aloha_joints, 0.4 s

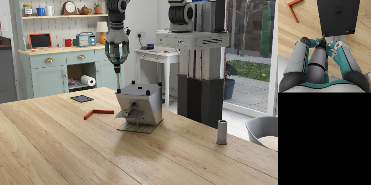R joints -20 33 95 -5 55 -41, 584 173 341, -4 -9 -99, 43 89 -10, 17, tips 0 -31 149, 15 -3 146, 6 6 141, -5 9 142, -17 3 145. Torso joints 835. Base. Camera 1339 1481 571, -54 -81 -24, -83 56 -2
[-0.350, 0.581, 1.666, -0.088, 0.962, -0.715, 0.11, 0.000, -0.031, 0.149, 0.015, -0.003, 0.146, 0.006, 0.006, 0.141, -0.005, 0.009, 0.142, -0.017, 0.003, 0.145, 0.835, 0.000, 0.000, 0.000]

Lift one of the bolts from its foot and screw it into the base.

[-0.355, 0.567, 1.686, -0.098, 0.941, -0.839, 0.02, -0.001, 0.003, 0.131, 0.002, -0.005, 0.139, -0.003, -0.002, 0.133, 0.004, -0.003, 0.132, 0.008, -0.017, 0.133, 0.835, 0.000, 0.000, 0.000]
